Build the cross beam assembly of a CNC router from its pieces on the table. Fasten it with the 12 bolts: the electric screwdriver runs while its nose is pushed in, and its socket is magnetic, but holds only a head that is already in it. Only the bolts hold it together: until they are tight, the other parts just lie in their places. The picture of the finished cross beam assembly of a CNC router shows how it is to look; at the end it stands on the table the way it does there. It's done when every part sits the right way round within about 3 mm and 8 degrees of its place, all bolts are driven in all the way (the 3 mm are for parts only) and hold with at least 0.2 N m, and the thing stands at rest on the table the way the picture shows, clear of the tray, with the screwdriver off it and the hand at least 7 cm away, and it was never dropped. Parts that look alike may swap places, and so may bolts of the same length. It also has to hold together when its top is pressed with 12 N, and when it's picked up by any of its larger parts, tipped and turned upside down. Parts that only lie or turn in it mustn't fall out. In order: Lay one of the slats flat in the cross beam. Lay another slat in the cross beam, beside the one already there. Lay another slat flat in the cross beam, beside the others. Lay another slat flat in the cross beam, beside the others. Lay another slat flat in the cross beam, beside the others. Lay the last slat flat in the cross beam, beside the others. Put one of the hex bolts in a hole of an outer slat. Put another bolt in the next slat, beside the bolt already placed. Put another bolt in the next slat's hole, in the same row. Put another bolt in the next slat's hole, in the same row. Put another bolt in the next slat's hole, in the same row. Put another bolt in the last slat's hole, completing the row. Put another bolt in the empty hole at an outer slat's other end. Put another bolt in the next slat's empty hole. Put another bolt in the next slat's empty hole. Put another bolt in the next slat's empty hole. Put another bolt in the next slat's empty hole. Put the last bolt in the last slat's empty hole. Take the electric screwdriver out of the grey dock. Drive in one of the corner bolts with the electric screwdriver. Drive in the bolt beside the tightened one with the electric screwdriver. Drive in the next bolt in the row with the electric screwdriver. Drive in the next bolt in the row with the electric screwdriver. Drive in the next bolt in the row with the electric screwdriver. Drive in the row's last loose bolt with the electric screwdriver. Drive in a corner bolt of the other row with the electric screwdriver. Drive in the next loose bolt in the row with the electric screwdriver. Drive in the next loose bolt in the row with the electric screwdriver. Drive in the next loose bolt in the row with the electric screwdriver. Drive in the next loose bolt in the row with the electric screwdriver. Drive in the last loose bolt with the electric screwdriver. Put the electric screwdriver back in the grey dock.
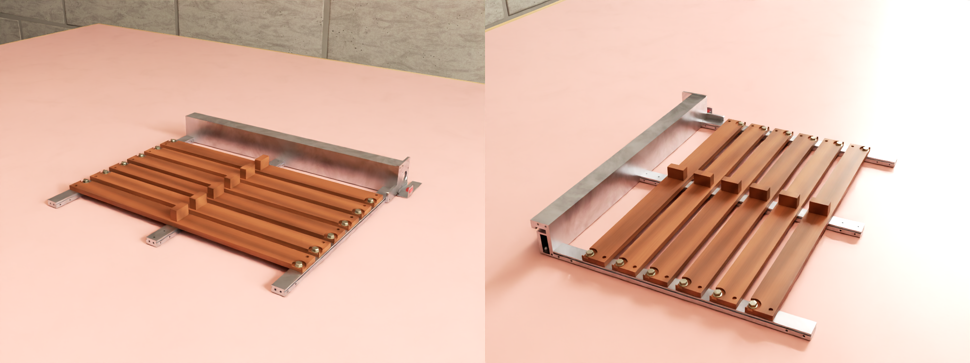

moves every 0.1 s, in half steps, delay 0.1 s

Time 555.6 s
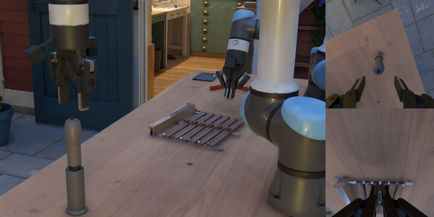C517 R563612647482593468588501452006 L456568476500600500429500570062

R498526454493502503500
R500524476
R500518491
R499512498
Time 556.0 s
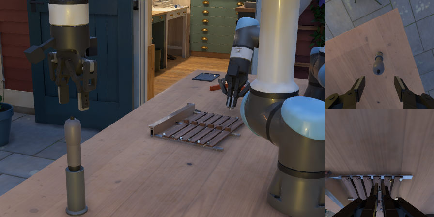C517 R563616637480591464587500450006 L456568476500600500429500570062

hold
hold
hold
hold
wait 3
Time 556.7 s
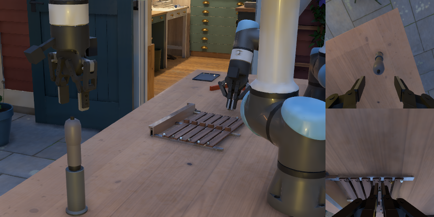C517 R563618636479591464587500450006 L456568476500600500429500570062

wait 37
R499504498
R499510498
R500512500
R502512499
R499510498
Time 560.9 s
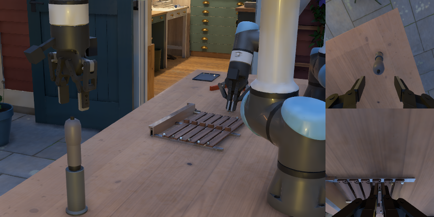C517 R563619636480591464587500450006 L456568476500600500429500570062

R499510498
R500508500
R501506502
hold
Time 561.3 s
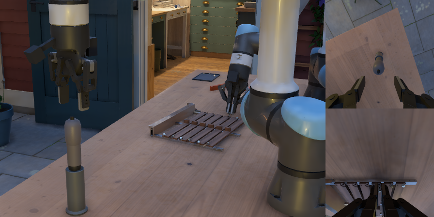C517 R563621636479591464587500450006 L456568476500600500429500570062

R498504501
hold
R500504500
hold
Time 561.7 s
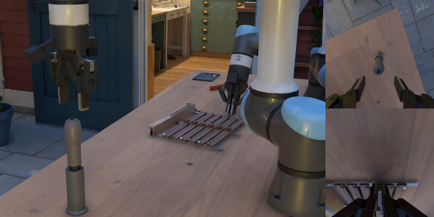C517 R563622636479591464587500450006 L456568476500600500429500570062

R500504500
hold
R500504500
R500504500
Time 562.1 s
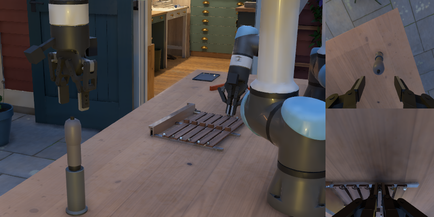C517 R563623636479591464587500450006 L456568476500600500429500570062

R500504500
R500500500
hold
hold
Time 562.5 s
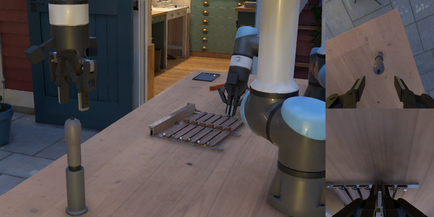C517 R563623636479591464587500450006 L456568476500600500429500570062

hold
hold
hold
hold
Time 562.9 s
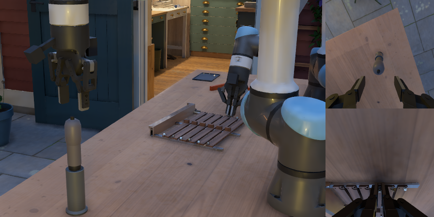C517 R563623636479591464587500450006 L456568476500600500429500570062

hold
hold
hold
hold
hold
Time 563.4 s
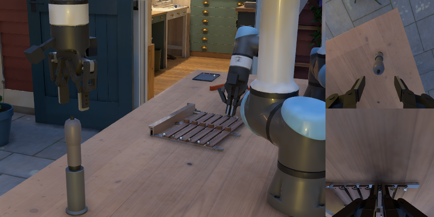C517 R563623636479591464587500450006 L456568476500600500429500570062

hold
R500500500500500500515
R500500500500500500506
hold
hold
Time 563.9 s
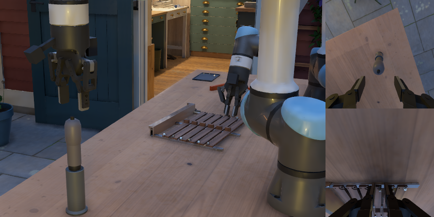C517 R563623636479591464587500450021 L456568476500600500429500570062

hold
hold
R500496500
R501488502
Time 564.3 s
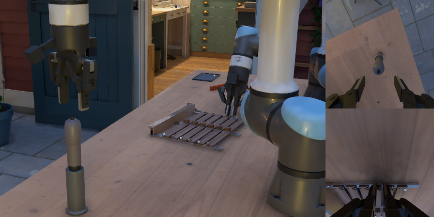C517 R563623636479591464587500450012 L456568476500600500429500570062

R501480502
R500478500
R501472511
R501464530502500499500
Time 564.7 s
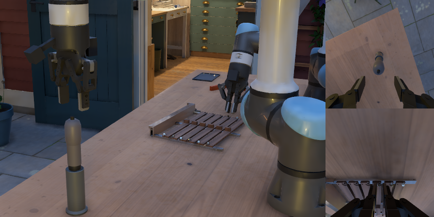C517 R563620636479591464587500450012 L456568476500600500429500570062

R500464555506500495500
R501472581512500492500
R500482599515500489500
R497490607518500487500
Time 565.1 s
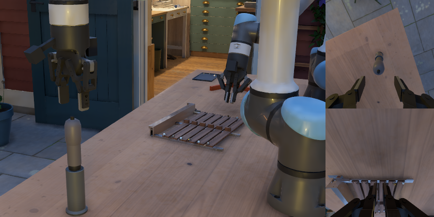C517 R563613648481593468587500450012 L456568476500600500429500570062

R499498606519500484508
R499500606521500483500
R501504606523500483500
R501504606525500482500
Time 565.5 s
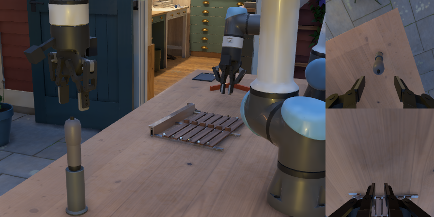C517 R563612670490597479586498450020 L456568476500600500429500570062

R502504607525500482500
R502502607526500481500
R502504607528502480500
R502504607528502480500
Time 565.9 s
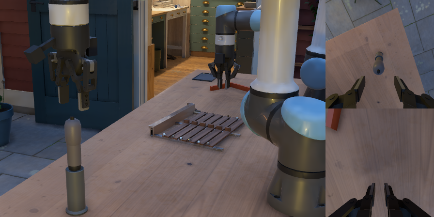C517 R564612693503600496586495449020 L456568476500600500429500570062

R504502607528502480500
R503500605528502480500
R501500606528502480500
R499502606528502480500
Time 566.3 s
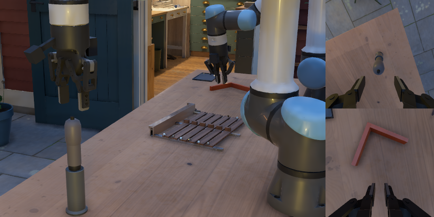C517 R564613716517597515584493446020 L456568476500600500429500570062

R500502608530502479500
R504504611530502479500
R503502609528502480500
R503500609526502481500
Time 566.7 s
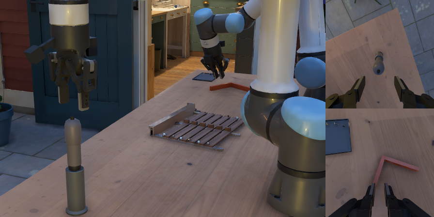C517 R565613739532589532582491443020 L456568476500600500429500570062

R502498607525502482500
R502498607525502482500
R503500609525502484500
R502502607524502484500
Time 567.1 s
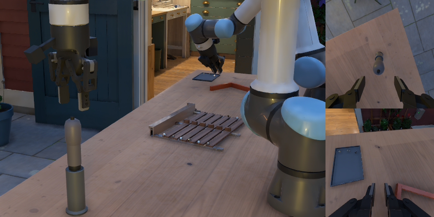C517 R565612763544577546580490440020 L456568476500600500429500570062

R500504604520500486500
R501506601518500487500
R502510594517500490500
R500514580514500491500
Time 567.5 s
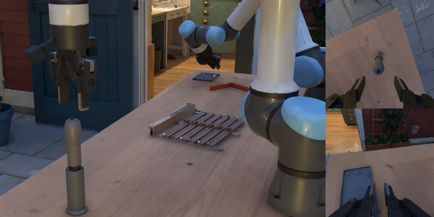C517 R566613785552565555578490438020 L456568476500600500429500570062

R500520562510500493500
R501526539507500497500
R499526522
R497522508
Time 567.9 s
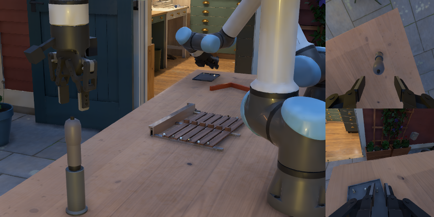C517 R566616799556559559576491436020 L456568476500600500429500570062

R498516501
hold
hold
hold
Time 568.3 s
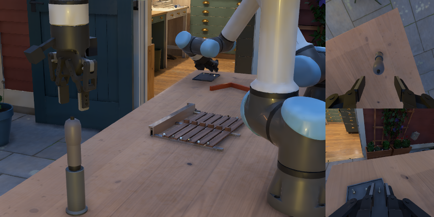C517 R566620800556558559577492436020 L456568476500600500429500570062

hold
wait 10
R500500500500500500490
R501504502
R501506502
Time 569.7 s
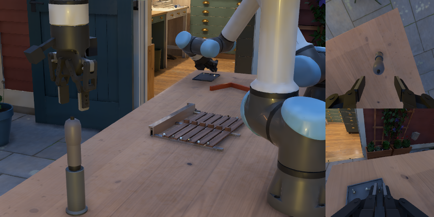C517 R566620800555558559577492436010 L456568476500600500429500570062

R501508502
R501508502
R503510501
R502510499
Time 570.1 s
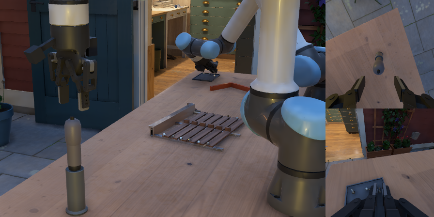C517 R566622800555558559577492436010 L456568476500600500429500570062

R502508499
R501506502
R501506502
R501506502
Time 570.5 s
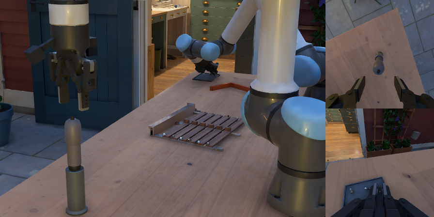C517 R567623801555558559577492436010 L456568476500600500429500570062

R500504500
R502504499
R500504500
R501504502
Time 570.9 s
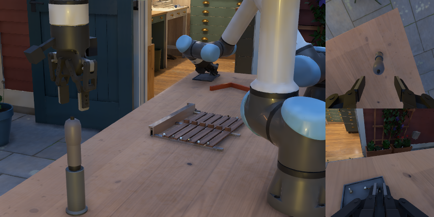C517 R567624801555558559577492436010 L456568476500600500429500570062

R501506502
R503506501
R500500500
hold
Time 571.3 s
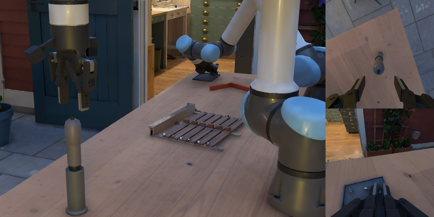C517 R567624801555558560577492436010 L456568476500600500429500570062

hold
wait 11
R502500499500500500490
hold
hold
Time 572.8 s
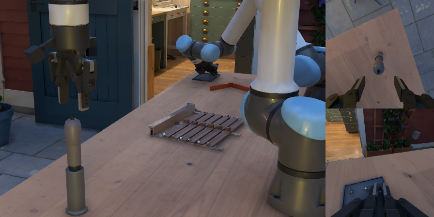C517 R567624801555558559577492436006 L456568476500600500429500570062

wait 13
R500498500
R500490500
R498482501
R498476501
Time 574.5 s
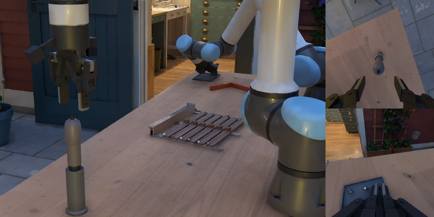C517 R567623801555558559577492436006 L456568476500600500429500570062

R500470491
R502458471496500502500
R498456444494500505500
R494466417488500508500
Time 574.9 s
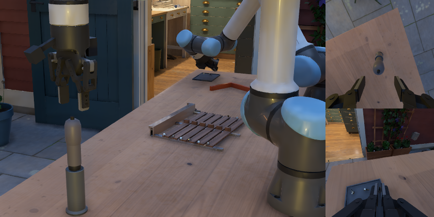C517 R567617798555559559577492437006 L456568476500600500429500570062

R493478397485498509500
R496486389482498513500
R497494386478498515500
R494500388476498516500
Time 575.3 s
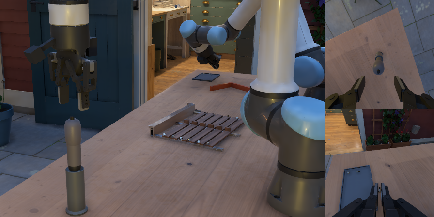C517 R566611777549568554579492439006 L456568476500600500429500570062

R492502389475500516500
R493504386473500517500
R493504386472498520500
R494504388472498520500
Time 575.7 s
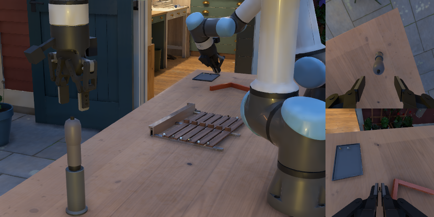C517 R564611753539582542581492442006 L456568476500600500429500570062

R493502386470498521500
R494500388470498521500
R494498388470498521500
R495498390470498521500
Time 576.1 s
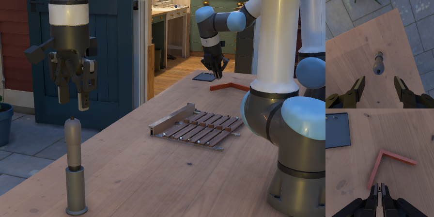C517 R563612725523594523584493446006 L456568476500600500429500570062

R492498389470498521500
R490498385469498523500
R492500384471498523500
R491500383472498520500
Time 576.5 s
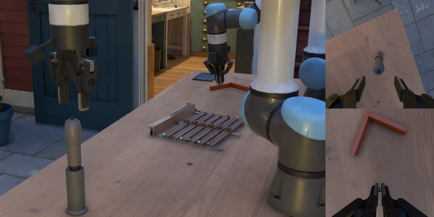C517 R561611704510599506585495448006 L456568476500600500429500570062

R489500383472498520500
R490498390472500520500
R491498392474500519500
R490498390475500516500
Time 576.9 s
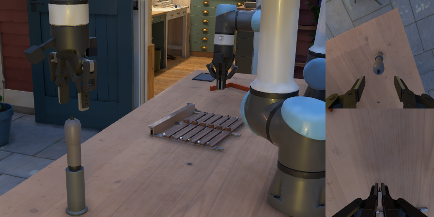C517 R560611679496599487586498450006 L456568476500600500429500570062

R489500392478500515500
R490502394480500514500
R493508401482500513500
R495514414485500509500
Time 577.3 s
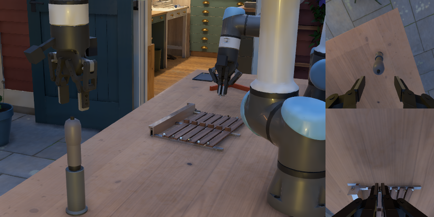C517 R558611656485595473586499450006 L456568476500600500429500570062

R496518435490500507500
R497526457494500505500
R498526477
R499522489
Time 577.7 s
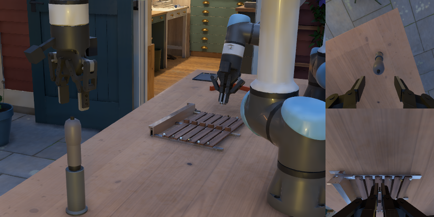C517 R557615642481592466586500450006 L456568476500600500429500570062

R500514496498500501500
hold
hold
hold
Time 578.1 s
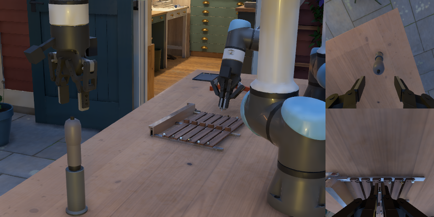C517 R557618640480592465587500450006 L456568476500600500429500570062

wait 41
R500504500
R498510501
R500512500
R500512500
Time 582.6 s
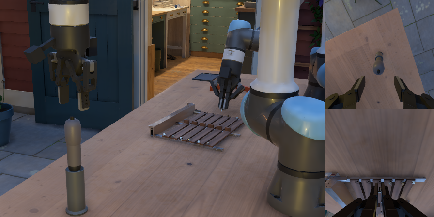C517 R557619640480592465587500450006 L456568476500600500429500570062

R500512500
R501512502
R501508502
R500504500
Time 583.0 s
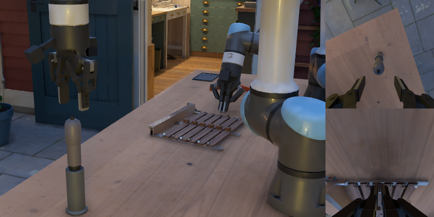C517 R557622640480592465587500450006 L456568476500600500429500570062

R500504500
hold
R500502500
R500502500
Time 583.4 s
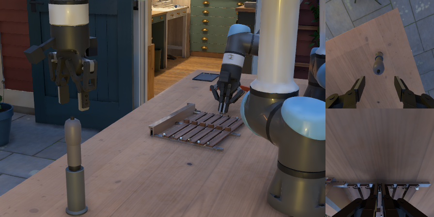C517 R557622640480592465587500450006 L456568476500600500429500570062

hold
R501502502
R501504502
R500506500
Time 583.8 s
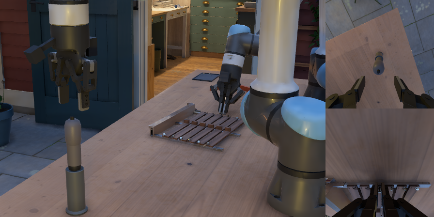C517 R557623641480592465587500450006 L456568476500600500429500570062

R500500500
hold
hold
hold
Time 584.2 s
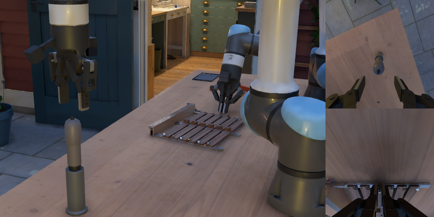C517 R557623641480592465587500450006 L456568476500600500429500570062

hold
hold
hold
hold
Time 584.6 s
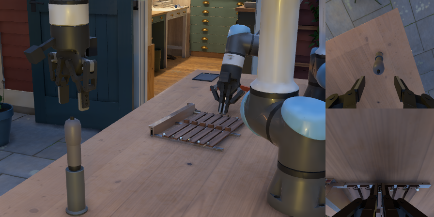C517 R557623641480592465587500450006 L456568476500600500429500570062

R500498500
R500496500
hold
R499500498
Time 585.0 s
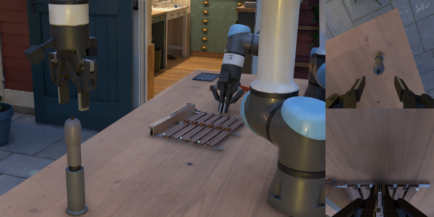C517 R557622641480592465587500450006 L456568476500600500429500570062

R499502498
hold
R500502500
R499504498
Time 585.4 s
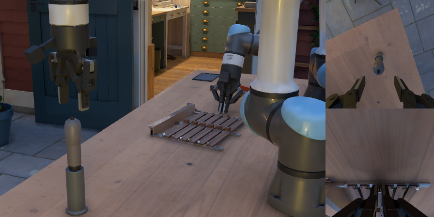C517 R557623640480592465587500450006 L456568476500600500429500570062

R500504500
R500504500
R500504500
R500504500
